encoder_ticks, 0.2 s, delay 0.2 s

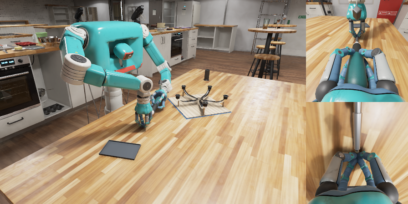R joints 64 51 -82 102 -107 71 -83, 425 -219 12, 0 0 -100, 86 -50 0, 5, tips 0 -10 122, 8 0 121, 0 9 121, -7 0 121. L joints 24 28 -56 97 -80 17 -114, 380 -45 46, 24 -95 -19, -65 -31 69, 24, tips 0 15 122, 15 0 121, 0 -22 122, -22 0 122. Torso joints 434. Base. Camera 930 -887 512, -51 76 -41, 83 56 0
2775,2624,1117,3207,832,2861,1099,5,0,-10,122,8,0,121,0,9,121,-7,0,121,2318,2362,1406,3154,1136,2247,755,24,0,15,122,15,0,121,0,-22,122,-22,0,122,434,0,0,2048

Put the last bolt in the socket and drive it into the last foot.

2775,2624,1117,3207,831,2861,1099,2,0,-8,121,6,0,120,0,7,121,-5,0,120,2324,2347,1402,3139,1132,2243,755,9,0,1,114,-10,-9,104,0,11,100,8,-8,102,434,0,0,2048
